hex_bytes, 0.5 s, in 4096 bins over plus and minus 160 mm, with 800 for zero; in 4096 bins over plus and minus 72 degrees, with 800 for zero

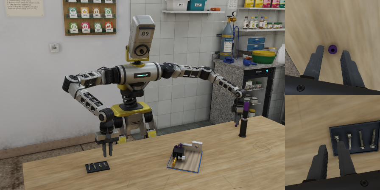R -168 697 1224, 1 100 0, -91 1 -42, 18. L 667 744 1764, 0 100 0, -8 0 -100, 30. Base. Camera 779, 0 30 95, 100 -1 0

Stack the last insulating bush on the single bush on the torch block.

80482E7FF80280080CD5F800800806800800800B9D800800800
